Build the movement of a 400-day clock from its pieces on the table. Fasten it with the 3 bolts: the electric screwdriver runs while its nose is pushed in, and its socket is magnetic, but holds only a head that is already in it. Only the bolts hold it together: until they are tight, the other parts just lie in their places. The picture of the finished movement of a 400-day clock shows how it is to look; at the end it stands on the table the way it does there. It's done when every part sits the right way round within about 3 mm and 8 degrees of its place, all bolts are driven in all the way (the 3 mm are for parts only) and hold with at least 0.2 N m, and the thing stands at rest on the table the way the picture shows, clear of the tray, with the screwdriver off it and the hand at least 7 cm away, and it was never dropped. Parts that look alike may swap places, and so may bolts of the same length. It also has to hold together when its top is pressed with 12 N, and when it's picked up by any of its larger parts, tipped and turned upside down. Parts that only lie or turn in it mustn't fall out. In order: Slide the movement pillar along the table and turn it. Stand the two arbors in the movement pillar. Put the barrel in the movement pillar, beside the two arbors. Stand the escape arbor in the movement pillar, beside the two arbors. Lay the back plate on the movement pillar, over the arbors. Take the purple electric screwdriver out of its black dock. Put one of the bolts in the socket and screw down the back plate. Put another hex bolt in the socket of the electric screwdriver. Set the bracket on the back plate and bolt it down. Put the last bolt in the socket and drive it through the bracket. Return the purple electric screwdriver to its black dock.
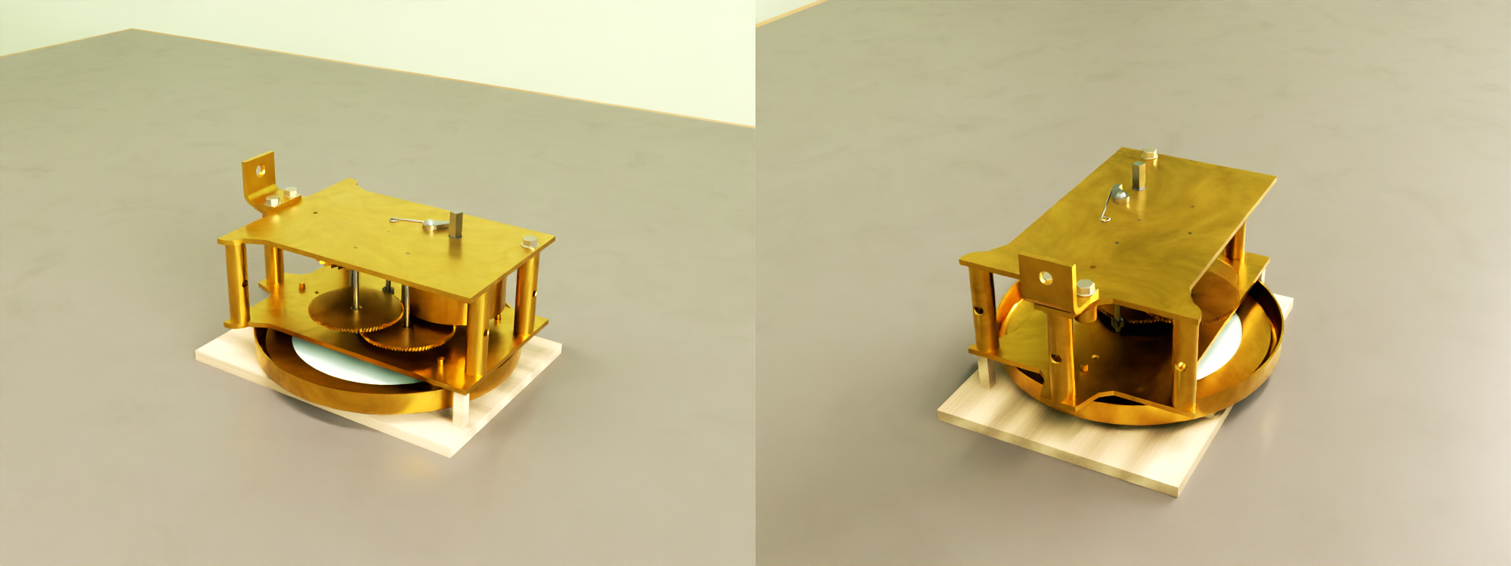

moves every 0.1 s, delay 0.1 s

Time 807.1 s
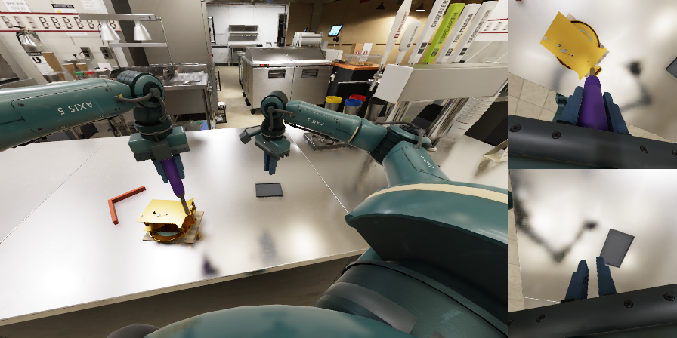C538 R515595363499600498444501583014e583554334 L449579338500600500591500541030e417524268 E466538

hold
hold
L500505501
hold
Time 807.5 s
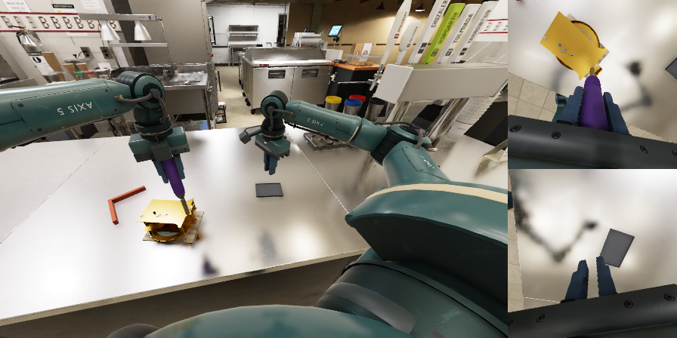C538 R515595363499600498444501583014e583554334 L449579338500600500591500542030e417524268 E466538

hold
hold
L499506500
hold
hold
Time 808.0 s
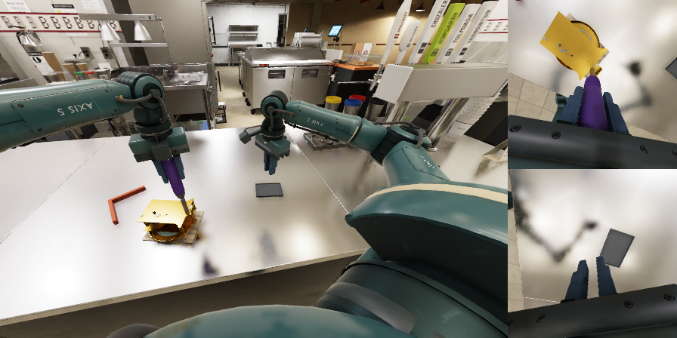C538 R515595363499600498444501583014e583554334 L448579338500600500591500542030e417524268 E466538

L500505501
hold
hold
Le495517502
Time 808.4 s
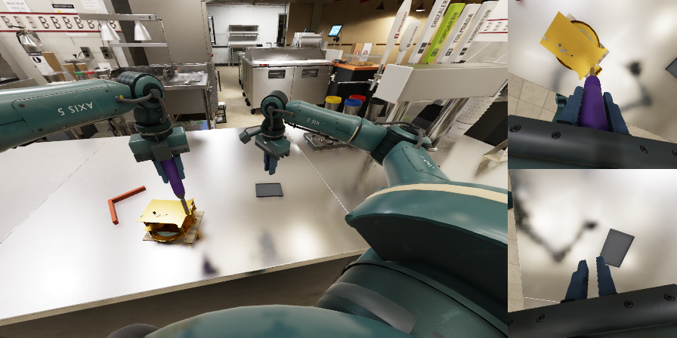C538 R515595363499600498444501583014e583554334 L449579338500600500591500542030e417524268 E466538

hold
hold
hold
hold
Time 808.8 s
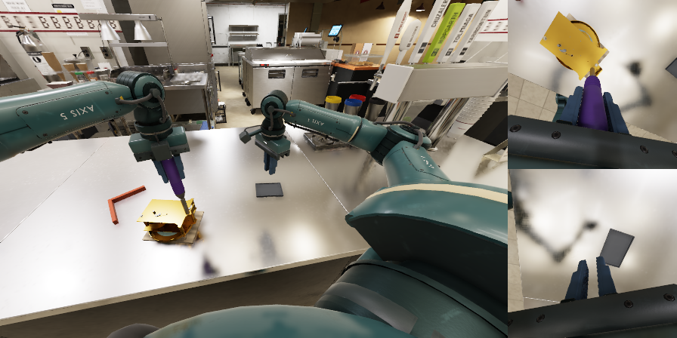C538 R515594363499600498444501583014e583554334 L449579338500600500591500541030e416528269 E466538

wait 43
L499503500
L500501500
L500497501
L500493501
L499489500
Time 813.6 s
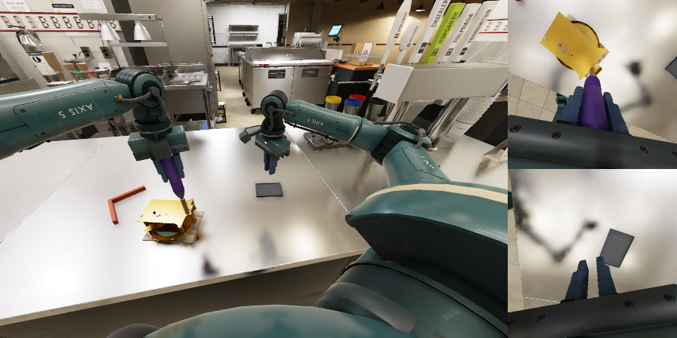C538 R515594363499600498444501583014e583554334 L449578338500600500591500541030e417527269 E466538

L496482499
L492482496
L482485491500498500500
L471488485500497500500
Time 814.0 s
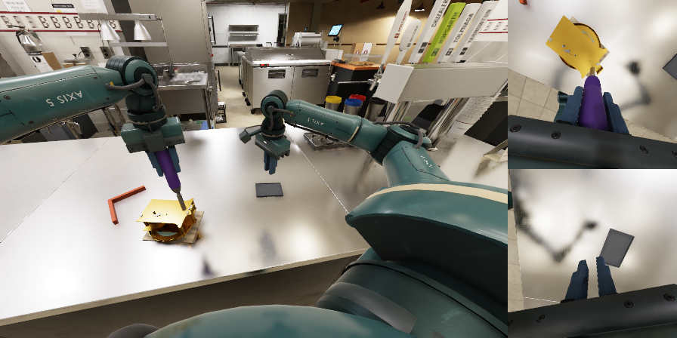C538 R515594363499600498444501583014e583554334 L447572337499600500591501541030e416524267 E466538

L462493480500496500500
L457497477500496500500
L455498477499495500500
L454498477499495500500
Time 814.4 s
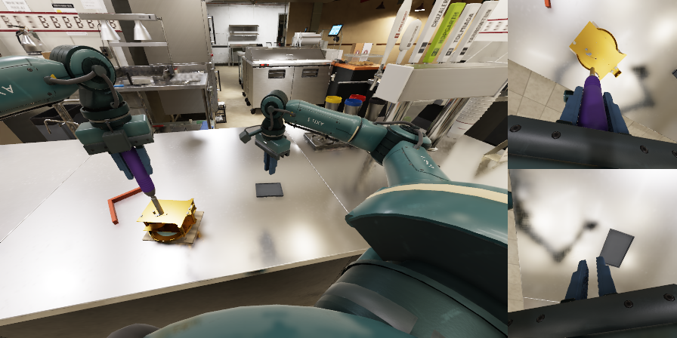C538 R515594362499600498444501583014e583554334 L431569329499600501589500546030e403523258 E466538

L455498478500495500500
L455498478500496500500
L455499479500496500500
L454499479500495500500
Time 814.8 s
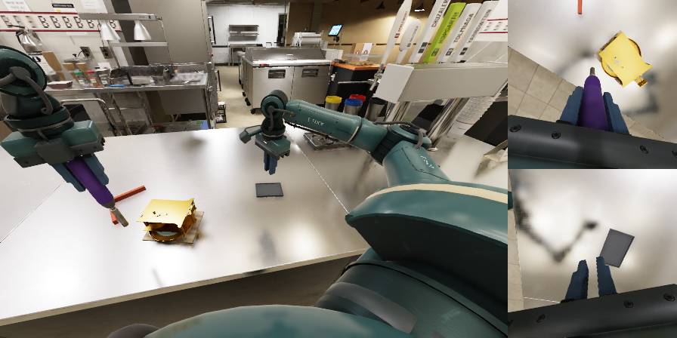C538 R515594363499600498444501583014e583554334 L411569319500600500585500553030e392523246 E466538

L454499478499495500500
L456498477499495500500
L456497477500495501500e488499474
L455497477500496501500
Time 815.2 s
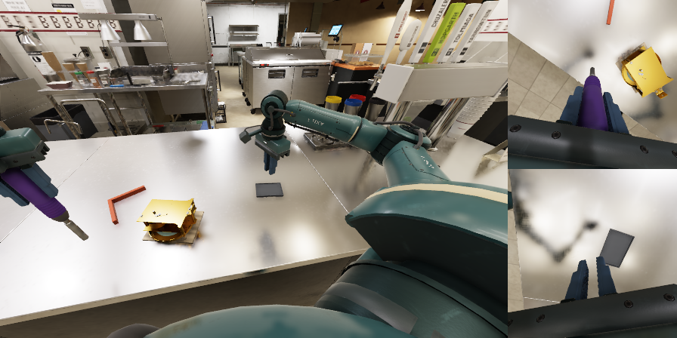C538 R515594362499600498444501583014e583554334 L391568310500600499581500559030e384525234 E466538

L456498478500496500500
L455500478500495500500
L454500477500495500500
L453499477500495500500
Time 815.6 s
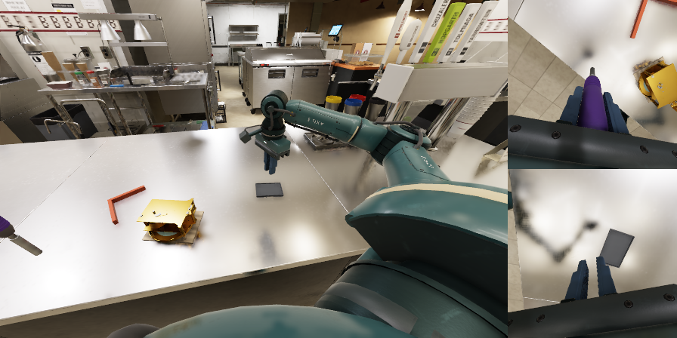C538 R515594362499600498444501583014e583554334 L372568300500600500577501564030e380526224 E466538

L453498478500495501500
L455498479500496501500
L455497479500496500500
L455498478500495500500
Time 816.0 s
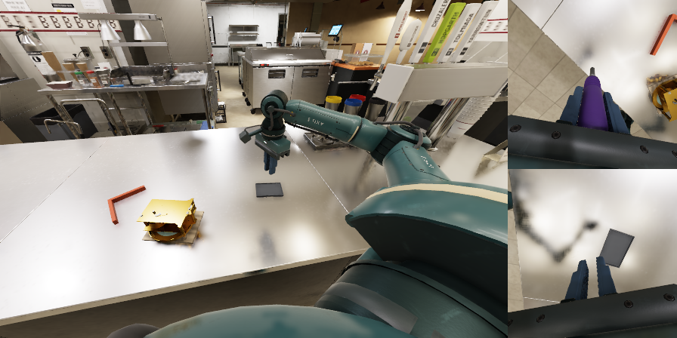C538 R515594363499600498444501583014e583554334 L351568290499600500572501569030e378528219 E466538

L461499481500496501500
L469499485500497501500
L481498491
L491499495
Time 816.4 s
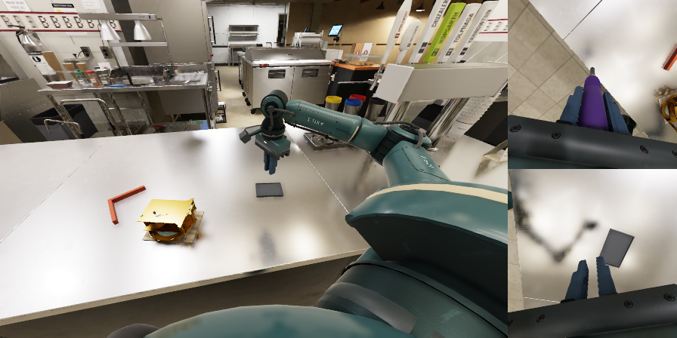C538 R515594363499600498444501583014e583554334 L334567281500600500568500574030e378528221 E466538

L497499499
hold
L501499500500499500500
L501499500
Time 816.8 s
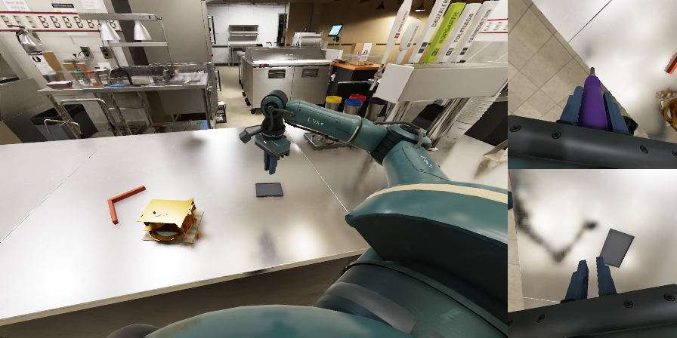C538 R515594363499600498444501583014e583554334 L331567280499600500567501574030e379528222 E466538

R500500500 L500498500500500500500
hold
hold
hold
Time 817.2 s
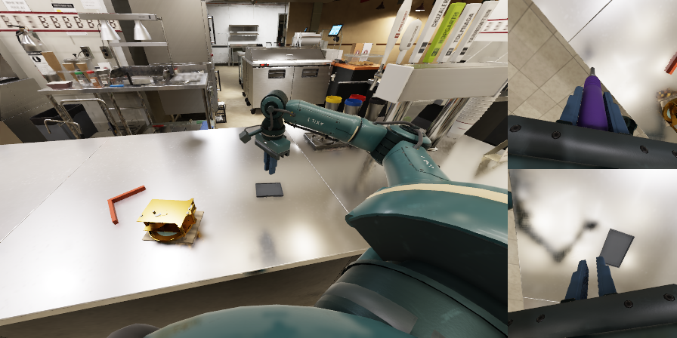C538 R515594363499600498444501583014e583554334 L331567280499600499567501574030e379528222 E466538

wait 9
E502500
E518500
E547500
E582500
E608500
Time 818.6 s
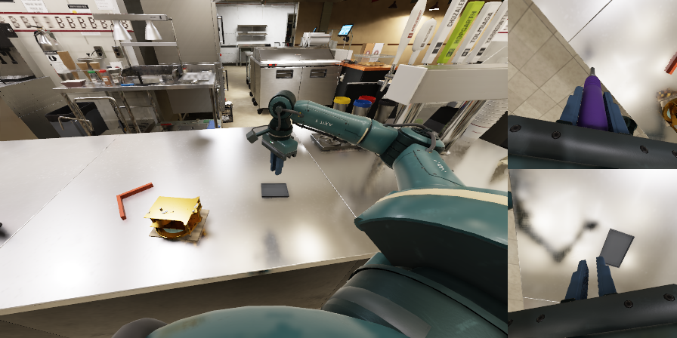C538 R524594361499600498450501587014e590554328 L335567292499600500572501569030e378528230 E470538

E621500
E615500
E592500
E556500
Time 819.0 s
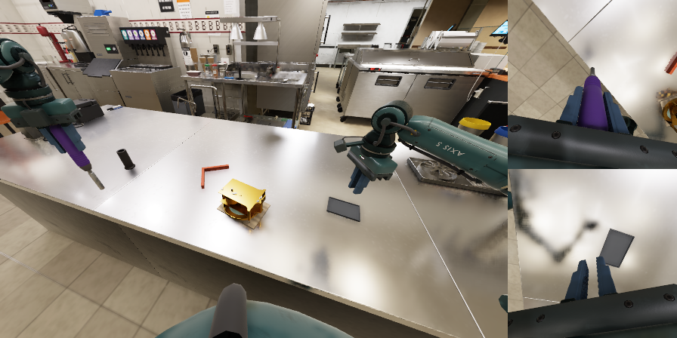C538 R583594336498600499496501600014e626554276 L383567362499600500596501528030e393528288 E498538

hold
hold
hold
hold
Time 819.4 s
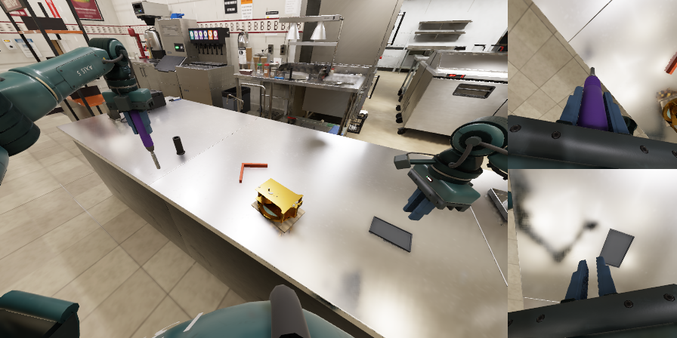C538 R602594318498600499515501599014e632554251 L411567382499600500600501509030e406528307 E509538

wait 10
B501502499
B502506496
B503512493
B505518489
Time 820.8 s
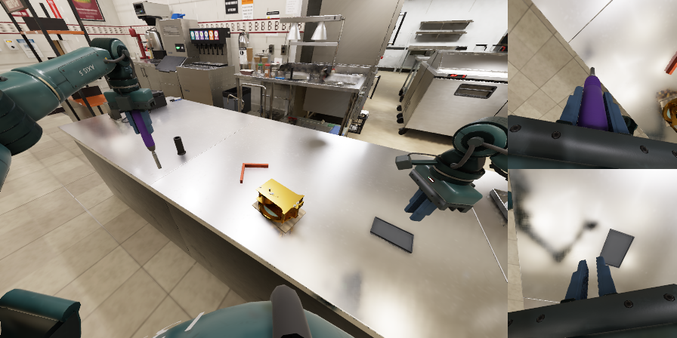C538 R602594318498600500516501599014e632554251 L411567383499600500600501509030e406528308 E509538

B507523486
B509527483
L500500500 B510530482
B510532480
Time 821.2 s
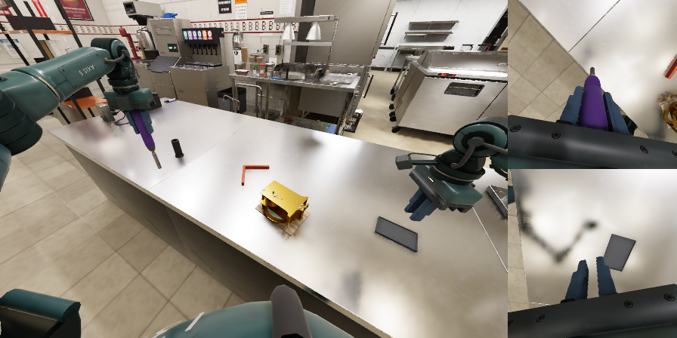C538 R602594318498600500516501599014e632554251 L411567382499600500600501509030e406528308 E509538

B511534479
B511535478
B511536478
B511534478
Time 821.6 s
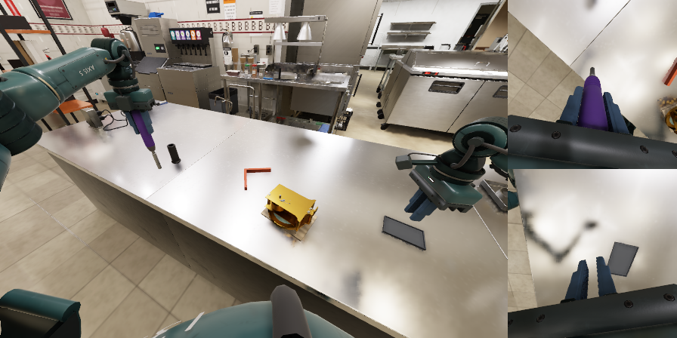C538 R602594318498600500516501599014e632554251 L411567382499600500600501509030e406528308 E509538

B511533479
B509530482
B508526484
B507522486
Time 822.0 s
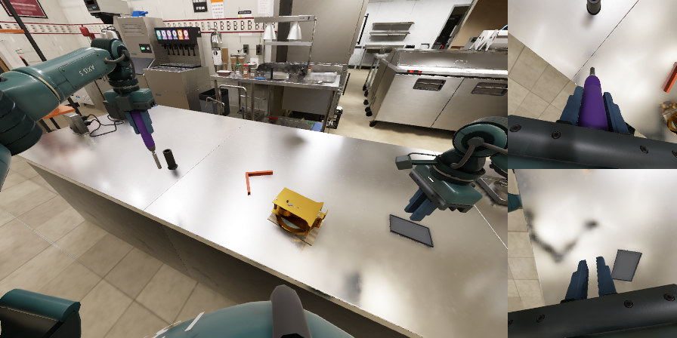C538 R602594318498600499516501599014e632554251 L411567382499600500600501509030e406528307 E509538

B505517489
B504512493
B502506496
B501503498
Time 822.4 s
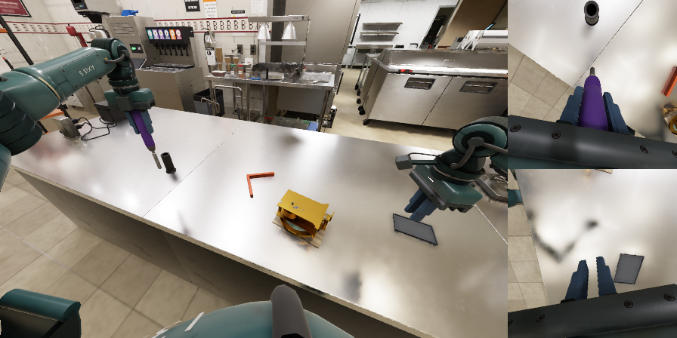C538 R602594318498600499516501599014e632554251 L411567382499600500600501509030e406528308 E509538

B500505497
B501510494
B501516491
B502521488
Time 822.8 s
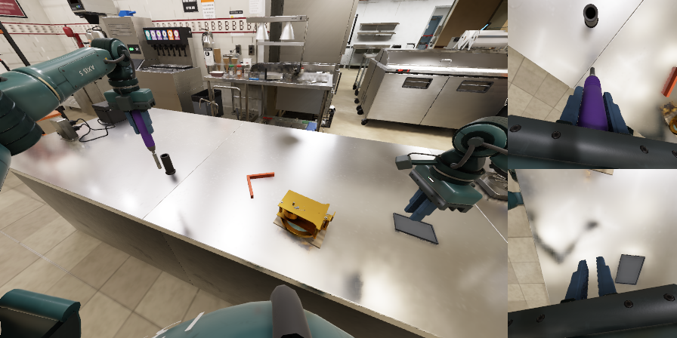C538 R602594318498600500516501599014e632554251 L411567382499600500600501509030e406528308 E509538

B502526485
B503530482
B503533480
B504534480
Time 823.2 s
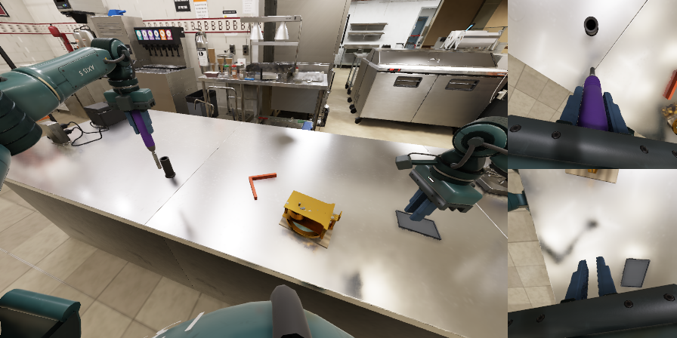C538 R602594318498600500516501599014e632554251 L411567382499600500600501509030e406528308 E509538

B504535479
B504535479
B503535479
B503534480
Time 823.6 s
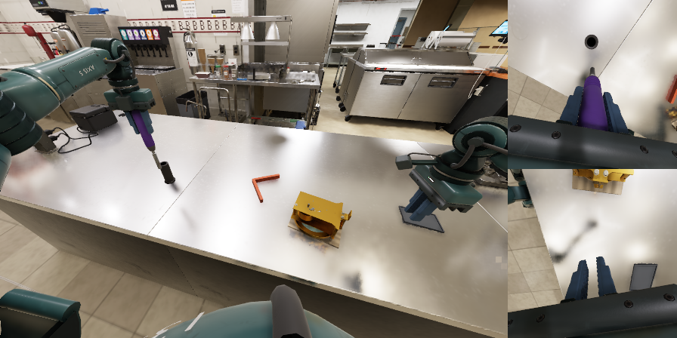C538 R602594318498600499516501599014e632554251 L411567382499600500600501509030e406528308 E509538

B503532481
B503529482
B502525485
B502520488
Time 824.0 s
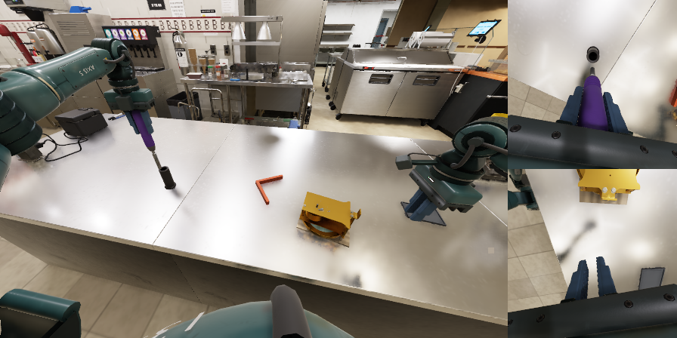C538 R602594318498600499516501599014e632554251 L411567382499600500600501509030e406528307 E509538

B502515491
B501511493
hold
hold
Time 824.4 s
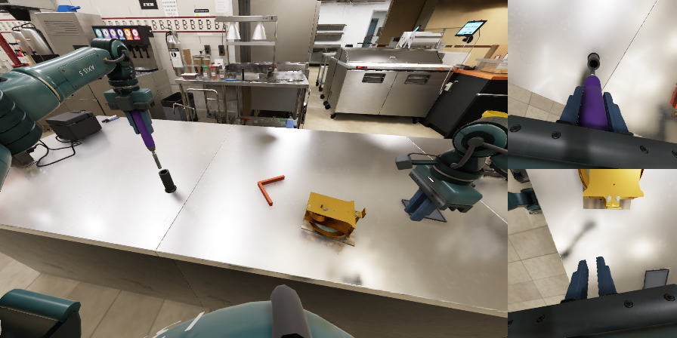C538 R602594318498600499516501599014e632554251 L411567382499600500600501509030e406528307 E509538

hold
hold
hold
hold
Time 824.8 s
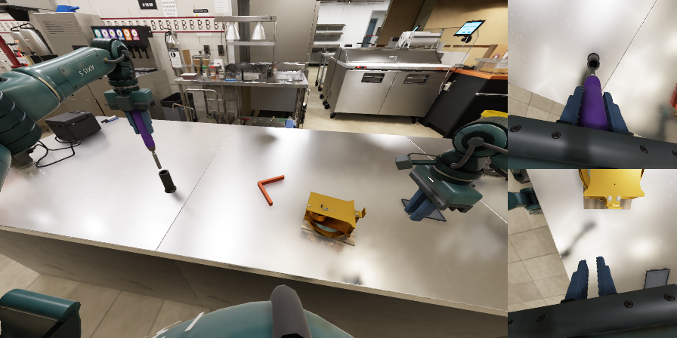C538 R602594318498600499516501599014e632554251 L411567382499600500600501509030e406528308 E509538

hold
hold
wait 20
L500499500500502500500
L500499501500504500500
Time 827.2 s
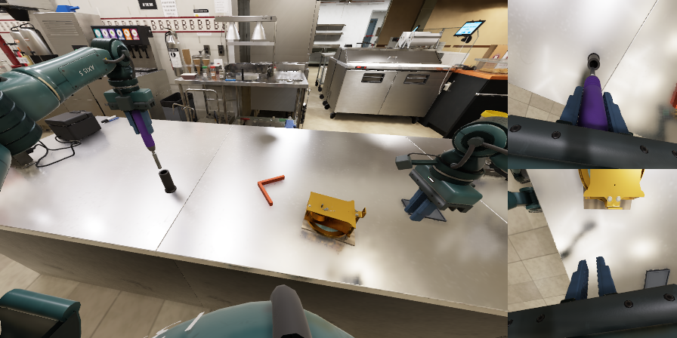C538 R602594318498600499516501599014e632554251 L411567382499600500600501508030e406528308 E509538

L501499502500510500500
L501499503500516500500
L500501504500520500500
L500503504500521500500
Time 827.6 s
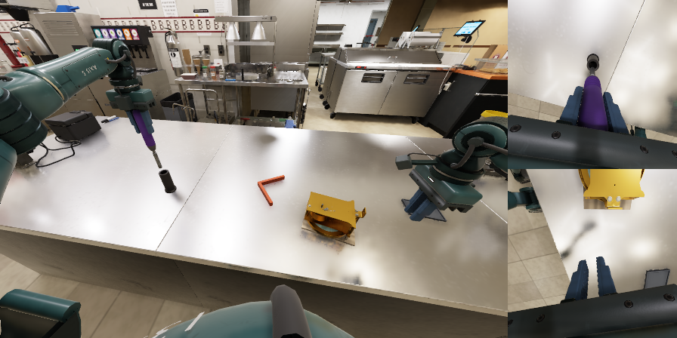C538 R602594318498600499516501599014e632554251 L412567383499600500600501490030e407528308 E509538

L500504504500517500500
L500504502500511500500
L500504501500505500500
L500502500
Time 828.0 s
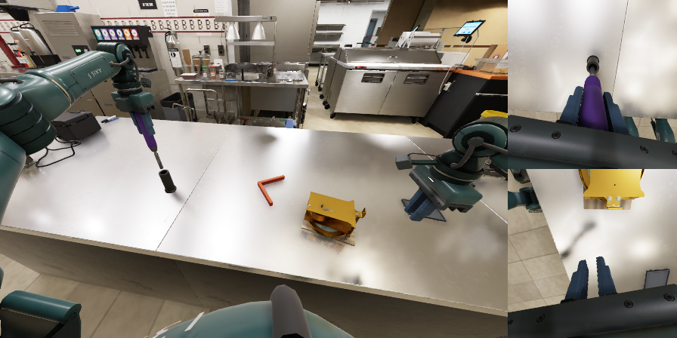C538 R602594318498600499516501599014e632554251 L412570384499600500595501468030e409529310 E509538

hold
L500499499
hold
hold
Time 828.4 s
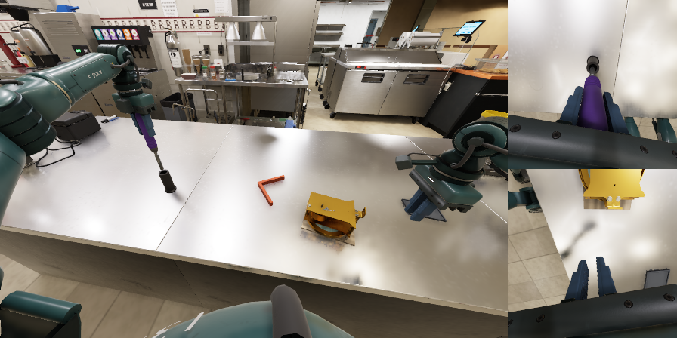C538 R602594318498600499516501599014e632554251 L412570384499600500595501468030e409530310 E509538

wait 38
L500500500
L501503499
L501509499
L500516499
L500522500
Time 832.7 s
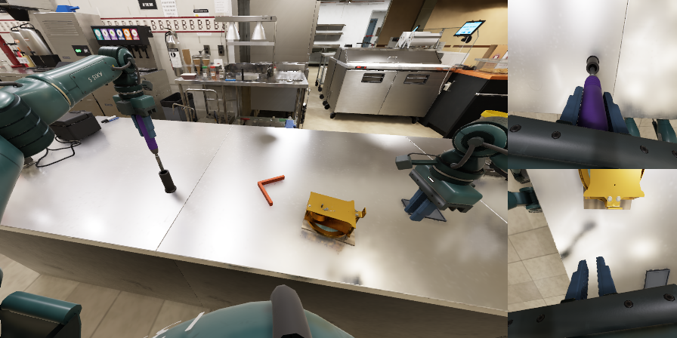C538 R602594318498600499516501599014e632554251 L412572384499600500595501468030e408531309 E509538

L501526500
L501527500
L500526499
L500522498
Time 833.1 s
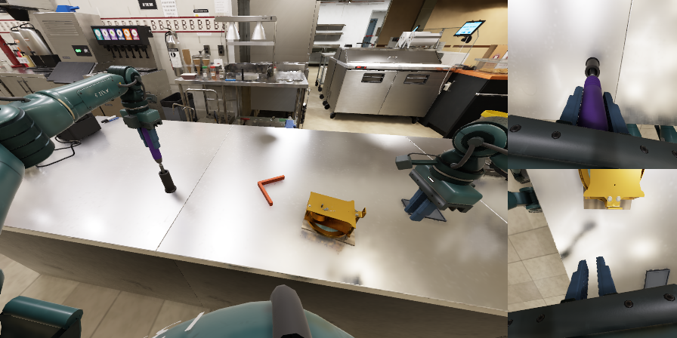C538 R602594318498600499516501599014e632554251 L412583384499600500595501468030e405536309 E509538

L499516499
L500510500
L501505500
L501502500
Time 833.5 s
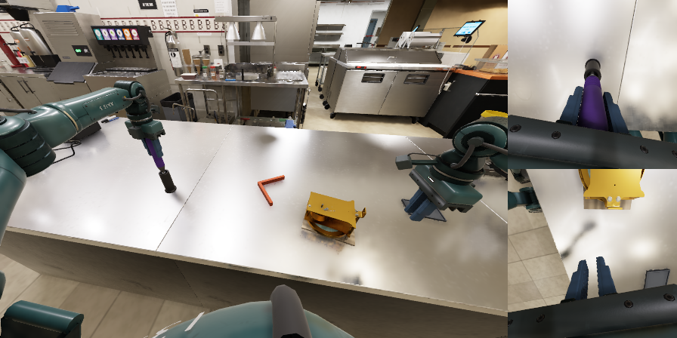C538 R602594318498600499516501599014e632554251 L412591384499600500595501468030e404539308 E509538

hold
hold
hold
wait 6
L500501500
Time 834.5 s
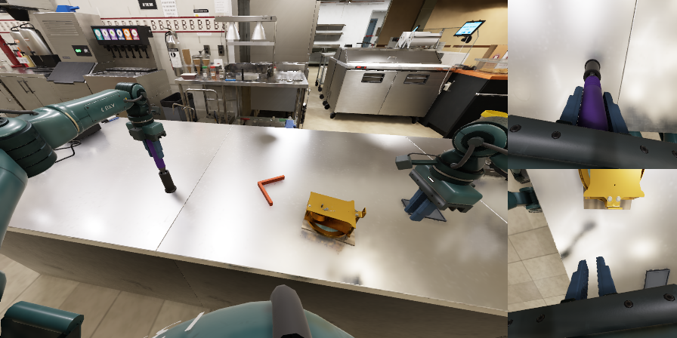C538 R602594318498600499516501599014e632554251 L412592384499600500595501468030e404540308 E509538

L500504500
L500505500
L500504500
L500504500
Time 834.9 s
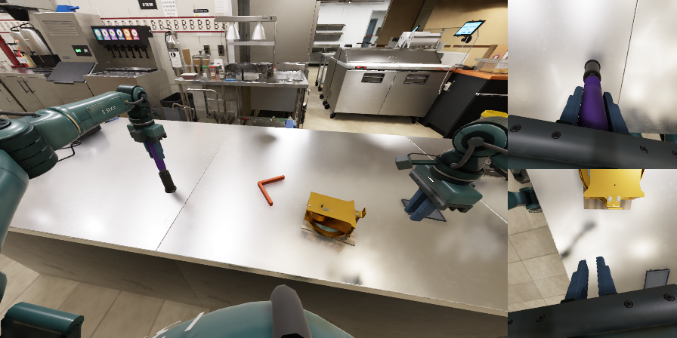C538 R602594318498600499516501599014e632554251 L412594384499600500595501468030e404540308 E509538

L500504499
L500504499
L500504500
L500502500
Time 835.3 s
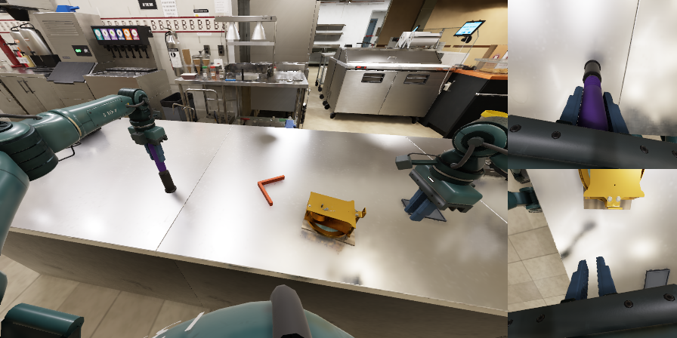C538 R602594318498600499516501599014e632554251 L412596384499600500595501468030e404541308 E509538

hold
hold
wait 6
L500500500500501500518
hold
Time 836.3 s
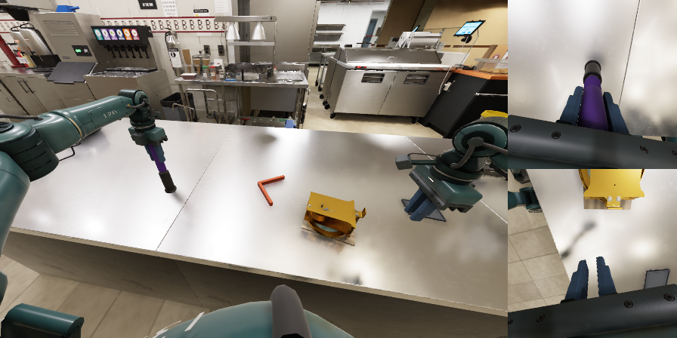C538 R602594318498600499516501599014e632554251 L412597384499600500595501468030e404541308 E509538

hold
hold
hold
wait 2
L500497500
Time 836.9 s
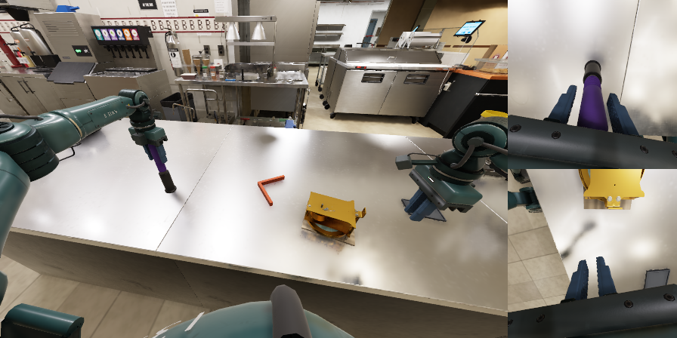C538 R602594318498600499516501599014e632554251 L412597384499600500595501467048e404541308 E509538

L500493500
L501483500
L501473500
L500467500
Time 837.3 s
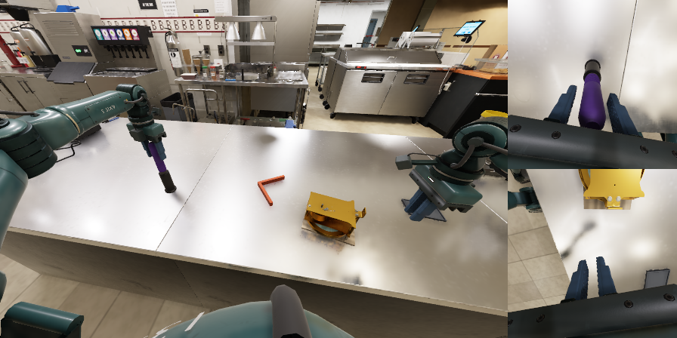C538 R602594318498600499516501599014e632554251 L412592384499600500595501467048e404540308 E509538

L499465500
L500465500
L500467500
L500477500
